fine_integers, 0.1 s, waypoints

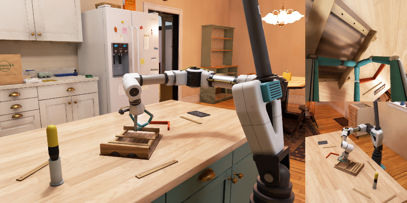R 673 70 29, 24 -41 -88, 45 -76 47, 3, tips 0 -7 165, 6 6 166, -6 6 166. Base. Camera -251 911 446, 69 -69 -20, -71 -70 -1
67338,7048,2902,25656,7054,1706,332,0,-739,16515,566,622,16598,-572,611,16605,0,0,0

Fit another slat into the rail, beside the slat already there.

67177,7295,2329,25715,7088,1682,1463,0,-1458,16725,1270,769,16745,-1271,758,16751,0,1,1
